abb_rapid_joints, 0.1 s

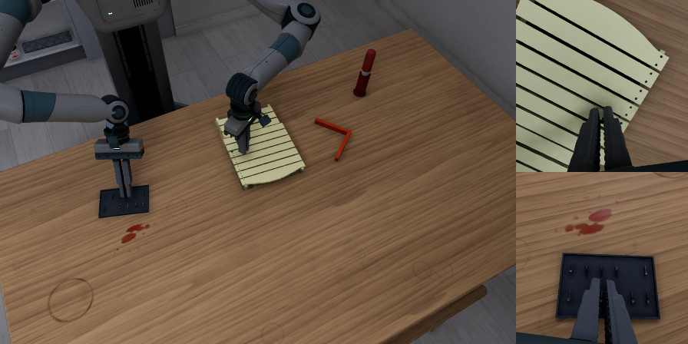R joints 91 35 -124 121 -136 77 -54, 586 -224 33, 45 -21 -87, -42 -91 0, 8. L joints 71 33 -80 98 -107 91 94, 611 159 58, 0 1 -100, 51 -86 -1, 6. Torso joints 686. Base. Camera 1363 -197 1133, -50 27 -82, 46 89 2
T_ROB_R: MoveAbsJ [90.7,34.8,-123.7,121.1,-135.9,77.2,-54.1], vmax, fine, tool0;
T_ROB_R: g_MoveTo 7.6;
T_ROB_L: MoveAbsJ [70.6,32.8,-80.1,98.0,-106.6,91.5,93.9], vmax, fine, tool0;
T_ROB_L: g_MoveTo 6.2;
Set_torso [686.3];
Set_base [0.0,0.0,0.0];

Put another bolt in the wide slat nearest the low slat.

T_ROB_R: g_MoveTo 8.8;
T_ROB_L: MoveAbsJ [70.5,31.8,-80.2,97.6,-106.8,91.5,94.4], vmax, fine, tool0;
T_ROB_L: g_MoveTo 3.5;
